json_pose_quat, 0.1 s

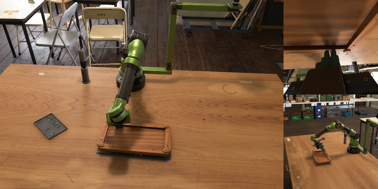R 384 -17 61, -59 -9 -80, 21 -98 -4, 6. Camera 1166 121 830, -79 -4 -61, -6 100 1
{"arm": {"position": [0.384, -0.017, 0.061], "rotation": [0.014, 0.943, 0.106, -0.316], "gripper": 0.006}}

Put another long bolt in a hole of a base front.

{"arm": {"position": [0.384, -0.018, 0.060], "gripper": 0.000}}
